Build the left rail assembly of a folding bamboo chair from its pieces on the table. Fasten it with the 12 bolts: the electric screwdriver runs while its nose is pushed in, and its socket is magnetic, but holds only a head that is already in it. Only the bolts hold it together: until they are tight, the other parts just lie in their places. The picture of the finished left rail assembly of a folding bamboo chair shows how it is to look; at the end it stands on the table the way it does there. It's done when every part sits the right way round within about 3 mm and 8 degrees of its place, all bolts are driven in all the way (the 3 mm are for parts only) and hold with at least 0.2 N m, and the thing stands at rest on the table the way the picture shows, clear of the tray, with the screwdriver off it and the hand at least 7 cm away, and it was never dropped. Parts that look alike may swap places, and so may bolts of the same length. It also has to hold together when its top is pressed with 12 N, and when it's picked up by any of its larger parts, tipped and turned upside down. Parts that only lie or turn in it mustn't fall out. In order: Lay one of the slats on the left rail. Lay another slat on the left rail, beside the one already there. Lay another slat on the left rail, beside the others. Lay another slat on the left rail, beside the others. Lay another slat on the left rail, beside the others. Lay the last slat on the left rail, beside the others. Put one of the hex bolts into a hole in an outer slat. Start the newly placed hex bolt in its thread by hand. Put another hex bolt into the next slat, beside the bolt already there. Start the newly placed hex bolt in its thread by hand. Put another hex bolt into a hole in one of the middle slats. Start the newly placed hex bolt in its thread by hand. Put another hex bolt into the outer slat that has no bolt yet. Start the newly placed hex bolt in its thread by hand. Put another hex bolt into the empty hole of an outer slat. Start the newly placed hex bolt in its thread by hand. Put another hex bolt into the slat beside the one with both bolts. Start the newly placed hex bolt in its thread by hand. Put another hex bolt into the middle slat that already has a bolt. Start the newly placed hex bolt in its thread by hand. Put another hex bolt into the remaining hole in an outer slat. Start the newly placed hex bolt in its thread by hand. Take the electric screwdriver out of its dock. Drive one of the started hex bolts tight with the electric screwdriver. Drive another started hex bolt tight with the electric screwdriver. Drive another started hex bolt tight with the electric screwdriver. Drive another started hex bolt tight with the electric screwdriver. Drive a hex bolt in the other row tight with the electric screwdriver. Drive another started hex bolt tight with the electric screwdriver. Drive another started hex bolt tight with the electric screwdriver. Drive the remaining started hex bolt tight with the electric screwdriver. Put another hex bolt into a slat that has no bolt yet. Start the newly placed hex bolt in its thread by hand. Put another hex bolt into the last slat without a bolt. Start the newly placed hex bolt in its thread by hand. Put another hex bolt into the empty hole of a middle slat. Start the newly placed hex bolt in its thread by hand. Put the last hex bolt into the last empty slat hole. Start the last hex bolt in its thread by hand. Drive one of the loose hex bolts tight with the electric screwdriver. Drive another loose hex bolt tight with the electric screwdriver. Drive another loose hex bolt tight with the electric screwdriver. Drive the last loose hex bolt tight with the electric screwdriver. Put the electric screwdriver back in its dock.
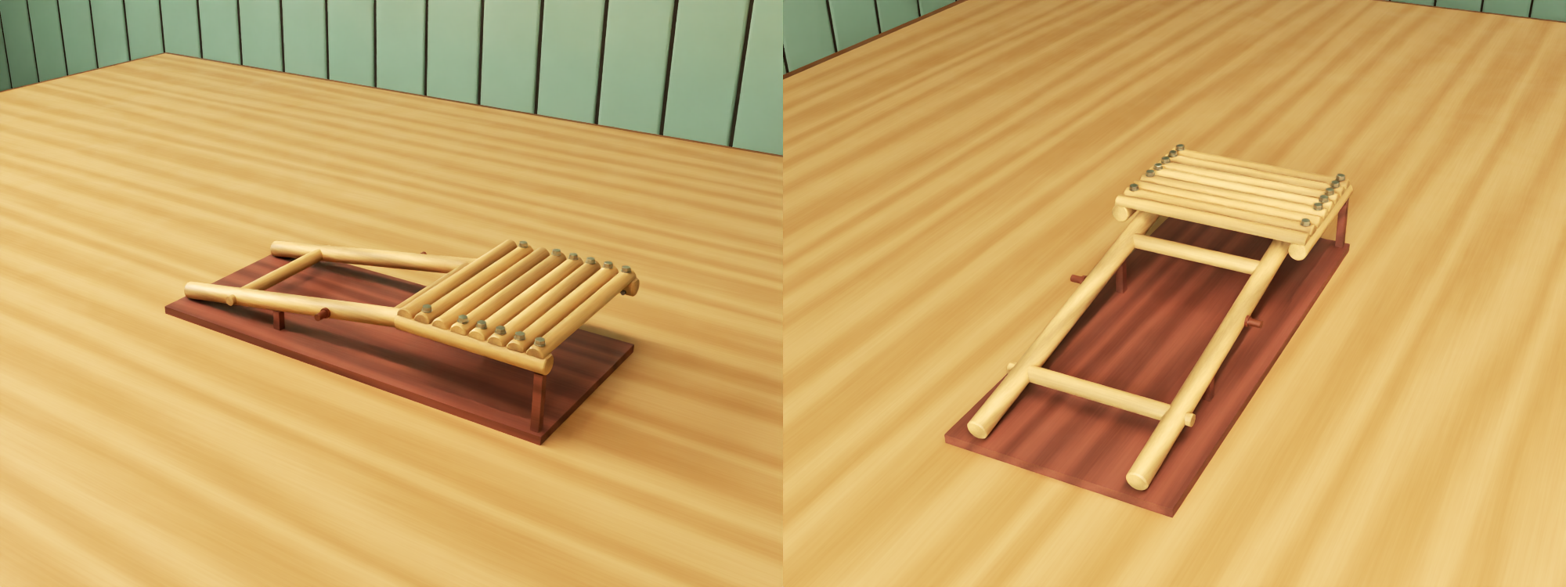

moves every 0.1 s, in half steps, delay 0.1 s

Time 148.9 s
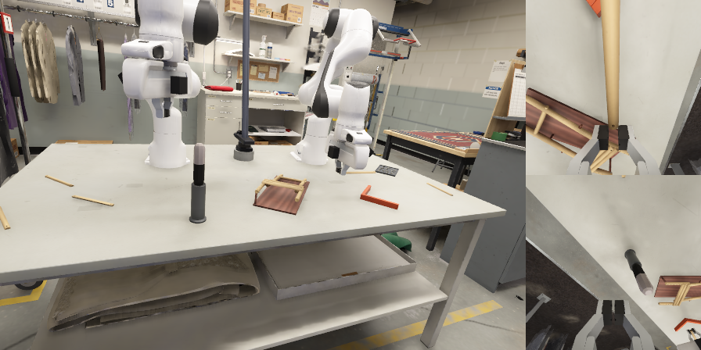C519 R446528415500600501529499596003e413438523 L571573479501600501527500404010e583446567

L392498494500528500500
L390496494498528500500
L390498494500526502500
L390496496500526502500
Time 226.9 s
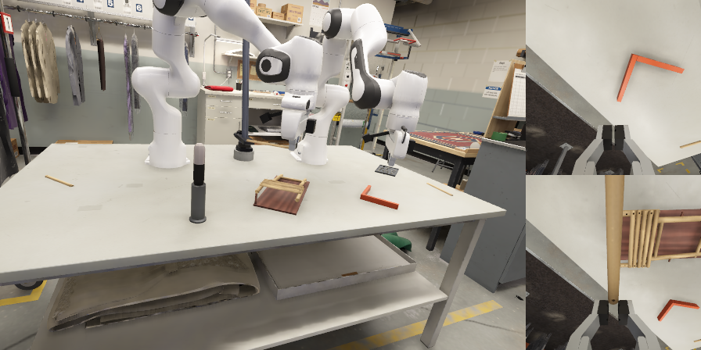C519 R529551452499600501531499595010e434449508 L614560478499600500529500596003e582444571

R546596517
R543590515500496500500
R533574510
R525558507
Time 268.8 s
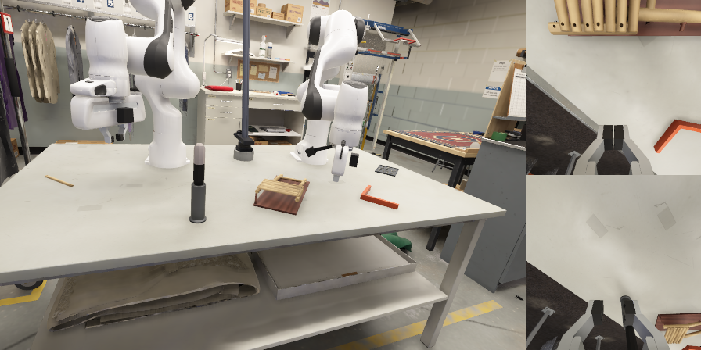C519 R404553438501600500535500594022e409436535 L568572461499600500529501596001e567453557

R423548544502504500500 L597478533
R423548546502504500500 L597480531
R420548548500506500500 L595480532
R418544550 L593480534
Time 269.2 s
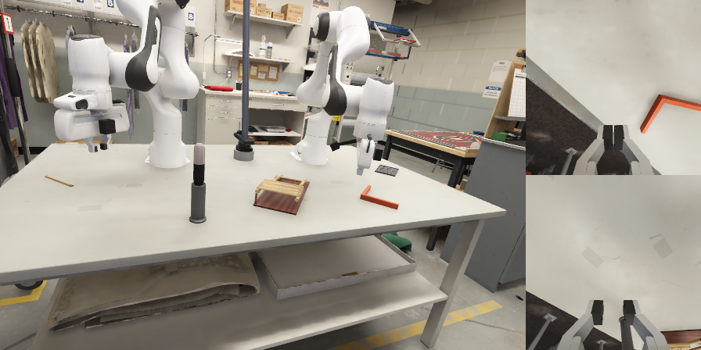C519 R388563447501600501537499593022e406436533 L588567468499600500529501596001e573448563

R420544550500504502500 L591476532
R422546550502504502500 L586478527
R425550546502504502500 L572482524
R427552542500504500500 L556486522
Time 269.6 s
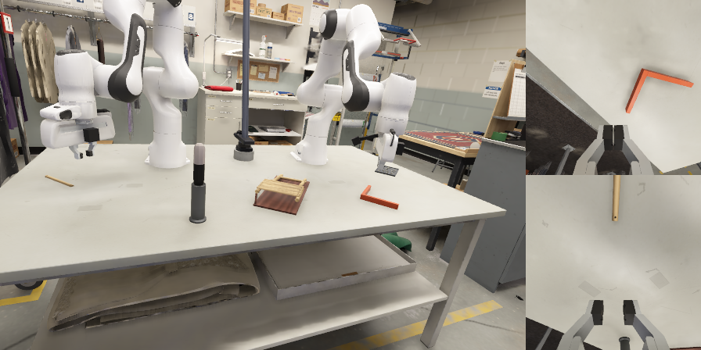C519 R371572457501600501540499592022e401437529 L606563475499600500529501596001e579445568

R436554533500504500500 L539490514
R447552524500504502500 L525494507
R462544518 L512498501
R477536512 L504498500
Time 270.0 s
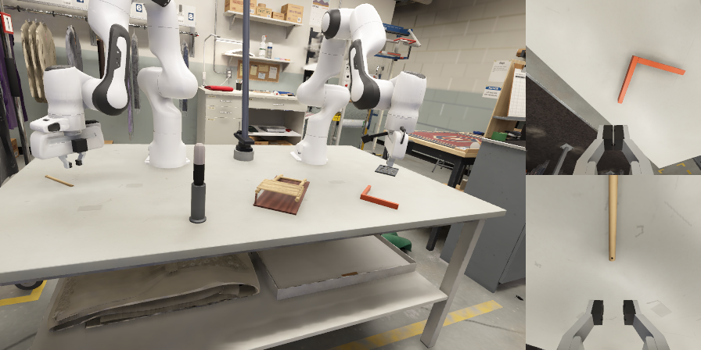C519 R358583463501600500542499591022e394440519 L614561478499600500529500596001e581444570

R489526505
R498518500
hold
R500502498
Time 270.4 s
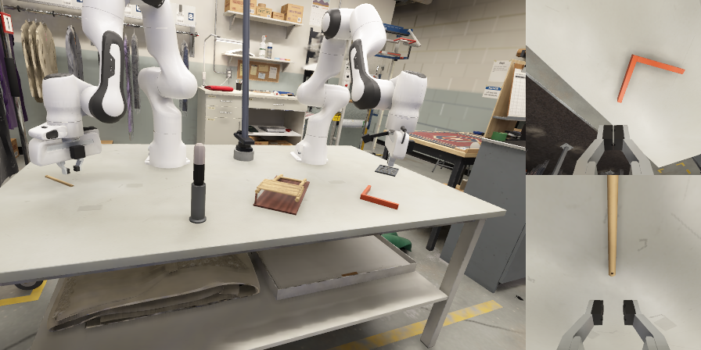C519 R356588464500600500543499591022e391443513 L614561478499600500529500596001e581444571

hold
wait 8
R500502500500500500496
R500508502
R500516502500502500500
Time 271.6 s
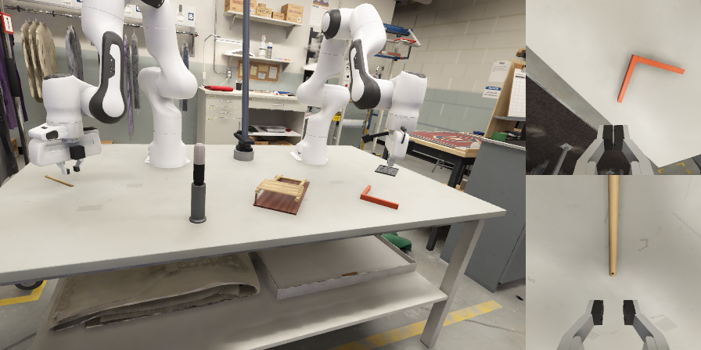C519 R356588464500600500542500591021e391443513 L614561478499600500529500596001e581444571

R500528502
R502536500
R502538500
R500534498
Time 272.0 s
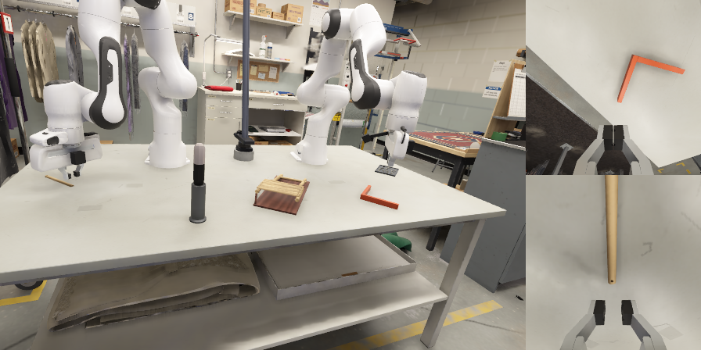C519 R356593464500600501543499590018e388446508 L614561478499600500529500596001e581444571

R500526500500502500500
R500516498
R498508498
hold
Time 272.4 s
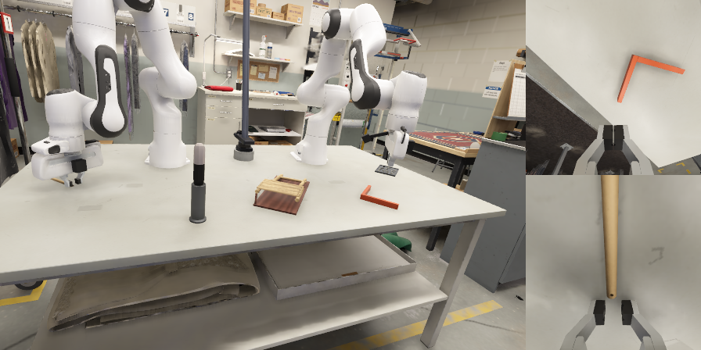C519 R356599464500600501544499590018e385450503 L614561478499600500529500596001e581444571

R500502500
hold
hold
hold
